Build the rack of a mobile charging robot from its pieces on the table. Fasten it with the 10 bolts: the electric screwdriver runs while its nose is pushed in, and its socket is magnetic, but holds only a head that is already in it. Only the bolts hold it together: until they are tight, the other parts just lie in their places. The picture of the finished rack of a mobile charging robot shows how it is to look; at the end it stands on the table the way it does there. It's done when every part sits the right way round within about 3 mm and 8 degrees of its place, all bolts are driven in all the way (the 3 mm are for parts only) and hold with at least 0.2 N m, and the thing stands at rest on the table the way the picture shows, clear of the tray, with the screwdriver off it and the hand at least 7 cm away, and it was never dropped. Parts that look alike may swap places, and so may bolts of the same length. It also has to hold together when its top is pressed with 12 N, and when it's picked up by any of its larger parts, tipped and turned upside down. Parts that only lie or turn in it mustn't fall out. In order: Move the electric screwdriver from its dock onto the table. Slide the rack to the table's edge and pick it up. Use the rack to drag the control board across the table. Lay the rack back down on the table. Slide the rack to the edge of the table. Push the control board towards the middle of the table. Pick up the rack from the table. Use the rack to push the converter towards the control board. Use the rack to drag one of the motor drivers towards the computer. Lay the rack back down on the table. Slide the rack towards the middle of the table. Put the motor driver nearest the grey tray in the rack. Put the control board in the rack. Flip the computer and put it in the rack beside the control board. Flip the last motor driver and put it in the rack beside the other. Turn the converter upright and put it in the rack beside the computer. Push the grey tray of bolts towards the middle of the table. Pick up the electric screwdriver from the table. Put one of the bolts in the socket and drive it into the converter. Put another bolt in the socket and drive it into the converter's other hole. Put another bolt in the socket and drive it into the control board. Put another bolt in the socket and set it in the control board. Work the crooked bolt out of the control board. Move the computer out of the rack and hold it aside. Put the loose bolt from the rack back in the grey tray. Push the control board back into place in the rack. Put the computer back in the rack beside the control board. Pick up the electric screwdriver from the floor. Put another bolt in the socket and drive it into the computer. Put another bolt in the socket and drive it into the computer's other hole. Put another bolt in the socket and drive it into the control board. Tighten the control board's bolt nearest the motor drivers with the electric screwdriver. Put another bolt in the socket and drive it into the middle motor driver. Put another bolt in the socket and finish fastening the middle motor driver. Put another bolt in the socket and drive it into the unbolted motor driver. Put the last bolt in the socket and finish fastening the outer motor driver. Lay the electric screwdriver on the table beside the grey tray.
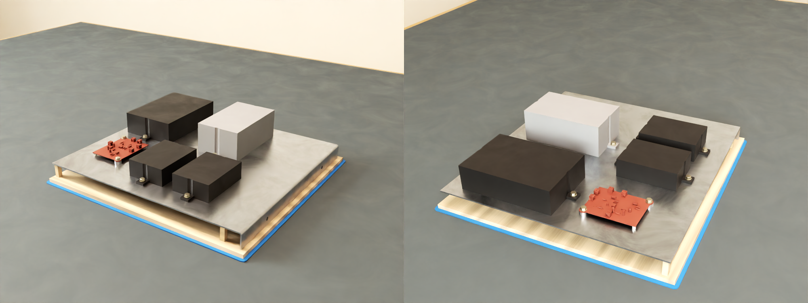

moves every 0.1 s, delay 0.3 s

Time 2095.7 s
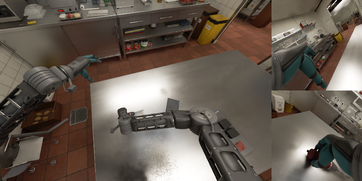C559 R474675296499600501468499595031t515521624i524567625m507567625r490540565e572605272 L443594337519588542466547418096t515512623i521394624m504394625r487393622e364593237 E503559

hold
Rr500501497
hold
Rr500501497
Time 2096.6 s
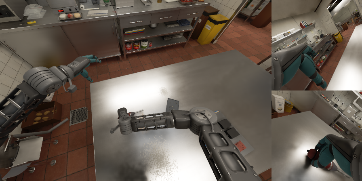C559 R474675296499600501468499595030t515522624i524567625m506567625r490541557e572605272 L443594338519588542466547418096t515512623i521394624m504394625r487393622e364593238 E503559

R503486501500500499500
R506477502e506486506
R508470504
R510469504
R511469505
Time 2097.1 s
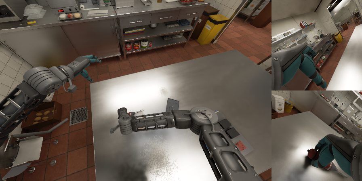C559 R475672296500600500468500595030t515522624i524567625m506568625r490543556e573604272 L443594337519588542466547418096t515512623i521394624m504394625r487393622e364593238 E503559

R512471505
R514472506e514483502
R516474506m500493497
R519476507500501499500
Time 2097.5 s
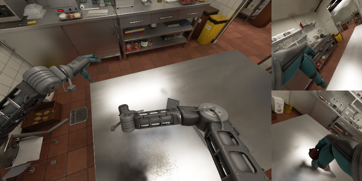C559 R478657298500600501467499594030t515522624i524566625m506568626r490543556e577595276 L442590338519588543467547418096t515512623i521394624m504394625r487393622e364590237 E503559

R521479507501501497500
R523481508502500492500t500513498i499495499
R524483509503500489500e506480503
R525486509504500488500t498512498
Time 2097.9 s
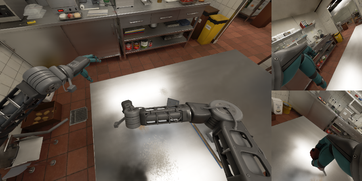C559 R484647301500600501467499594029t515523624i524566625m506568625r490543556e584589276 L442590338519588543467547418096t515512623i521394624m504394625r487393622e364590237 E503559

R525488508504500488500
R526488508504500488500
R526488509503500488500m500492497
R526488509504500488500e506483499
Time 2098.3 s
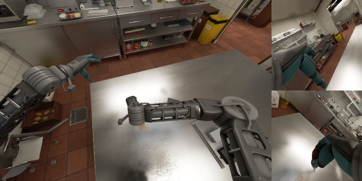C559 R494639304512599505467499595028t517524624i524565625m506568625r490543556e588581276 L442590338519588543466547418096t515512623i521394624m504394625r487393622e364590238 E503559

R524488508504500490500
R519488507502500495500i500497499
R516491506499500502500
R512492505496500511500
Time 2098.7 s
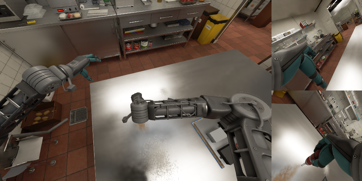C559 R505634308529595510467500595028t515524624i523564625m506568625r490543556e591575276 L442590338519588543467547418096t515512623i521394624m504394625r487393622e364589237 E503559

R508494503494500516500
R506497502494500518500
R504498502495500517500t499512497
R503498501496500513500
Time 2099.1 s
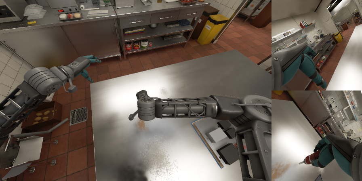C559 R513634309527596509468500595028t515523624i524564625m507568625r490543556e599576271 L443594338519588542466547418096t515512623i521394624m504394625r487393622e364593237 E503559

R501498501497500509500i499498500e511500492
hold
hold
Ri500497499
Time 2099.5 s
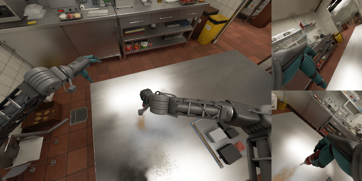C559 R514633310504600502468500595027t515524624i524564625m507568625r490543556e609580263 L443594337519588542466547418096t515512623i521394624m504394625r487393622e364593237 E503559

R500499500
hold
hold
hold
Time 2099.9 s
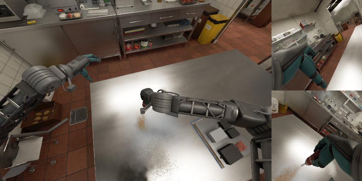C559 R513630311501600500467500595028t515524624i523564625m506568625r490543556e610575264 L442590338519588543467547418096t515512623i521394624m504394625r487393622e364590238 E503559

hold
R500501500
R500503500
R500505501
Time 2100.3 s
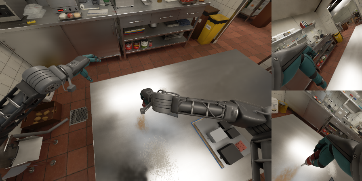C559 R513630311501600500467500595027t514524624i524564625m507568625r490543556e610575264 L442590338519588543467547418096t515512623i521394624m504394625r487393622e364590238 E503559

R500505501
R500505500
R500504500
R500504500
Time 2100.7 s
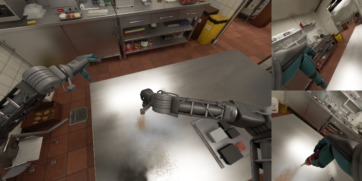C559 R513631311501600500467500595027t514524624i524564625m507568625r490543556e610576264 L442590338519588543467547418096t515512623i521394624m504394625r487393622e364590238 E503559

R500499500
hold
hold
hold
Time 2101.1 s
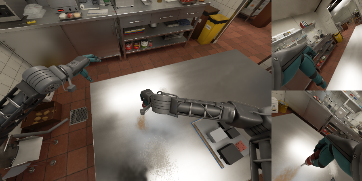C559 R513633311500600501467499595027t514524624i524564625m506568625r490543556e610577264 L442590338519588543467547418096t515512623i521394624m504394625r487393622e364590238 E503559

hold
hold
Ri499498500
hold
Rt500511498
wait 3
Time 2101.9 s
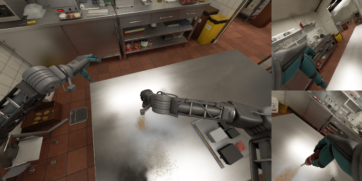C559 R513633311501600500467500595028t514524624i523564625m506568625r490543556e610577264 L442590338519588543467547418096t515512623i521394624m504394625r487393622e364590238 E503559

hold
hold
hold
hold
hold
hold
hold
Ri500498499m499491496
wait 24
Rt500512497
hold
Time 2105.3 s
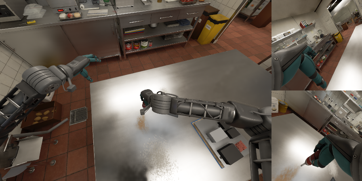C559 R513633311501600500467500595027t514524624i523564625m506568625r490543556e610577264 L442590338519588543467547418096t515512623i521394624m504394625r487393622e364590238 E503559

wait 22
Rm501491497
hold
hold
hold
hold
hold
hold
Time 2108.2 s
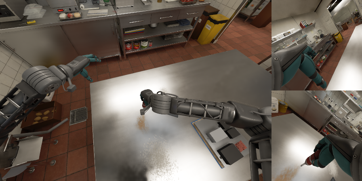C559 R513633311501600500467500595027t514524624i524565625m507568625r490543556e610577264 L442590338519588543467547418096t515512623i521394624m504394625r487393622e364590238 E503559

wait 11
Rm499490496
hold
hold
hold
hold
hold
Ri500499500
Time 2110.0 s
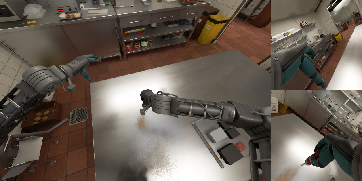C559 R513633311501600500467500595028t514524624i524565625m506568625r490543556e610577264 L442590338519588543467547418096t515512623i521394624m504394625r487393622e364590238 E503559

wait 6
Rt501511497
hold
hold
Ri499498500
R502499500499500501500t499510498m500492497
R504498500497500503500t499508499i500499500m500493498
R506499500495500504500
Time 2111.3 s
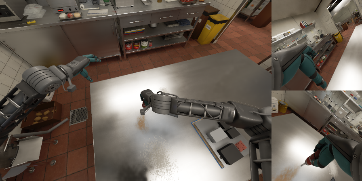C559 R513633311501600500467500595028t516524624i524565625m506568625r490543556e610577264 L442590338519588543467547418096t515512623i521394624m504394625r487393622e364590238 E503559

R507499501495500504500t499507499m500494498
R505499501496500503500i500500499
hold
hold
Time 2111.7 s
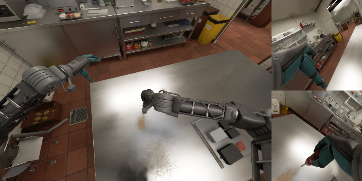C559 R514633310497600497467502594028t515523624i524565626m507568625r490543556e612577263 L442590338519588543467547418096t515512623i521394624m504394625r487393622e364590238 E503559

Rt499507499r500500501
hold
Rt500506499i499498500m499495499
Rm499495498
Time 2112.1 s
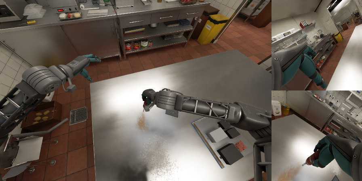C559 R515633310494600493467505594029t515523624i524565625m507568625r490543556e613577261 L442590338519588543467547418096t515512623i521394624m504394625r487393622e364590238 E503559

Ri500499500m500496498
R500501500t500504499m500496499r500499501
R500503499t499503499i500501500m500497499r500499502
R500505499r500499503
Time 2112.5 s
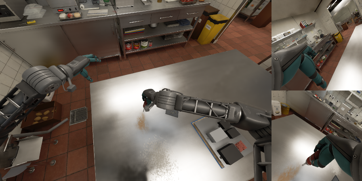C559 R515633310495600493467505594028t515523625i523565625m506568625r490543557e613577261 L442590338519588543467547418096t515512623i521394624m504394625r487393622e364590238 E503559

R500507499t499502499m500498499r500499503
R500508499t500502500m500498500
R500508499r500499502
R500507500m500498500
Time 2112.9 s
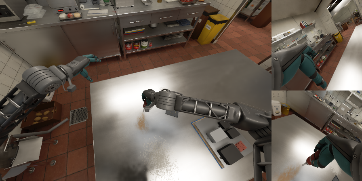C559 R515633310494600494467504594029t514522624i523565625m506568625r490542559e613578261 L442590338519588543467547418096t515512623i521394624m504394625r487393622e364590237 E503559

R500507500r500500502
R500508499m500499500
R500498499
R500497499
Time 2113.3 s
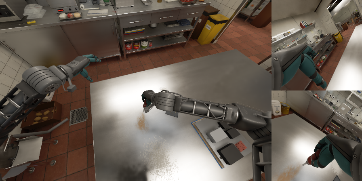C559 R515636310495600494467504594030t514522625i523565625m506568625r490541561e613579261 L442590338519588543467547418096t515512623i521394624m504394625r487393622e364590237 E503559

Rr500500502
hold
hold
hold
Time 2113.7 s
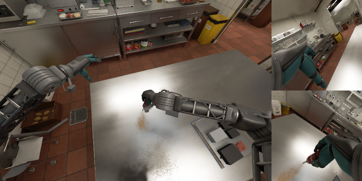C559 R515635310495600493467504594030t514522625i523566625m506569626r490541562e613579261 L442590338519588543467547418096t515512623i521394624m504394625r487393622e364590237 E503559

hold
hold
hold
hold
hold
hold
hold
hold
Rt501502499
hold
hold
Rt500502500
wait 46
Rt500501500
hold
hold
Rr500500502
hold
hold
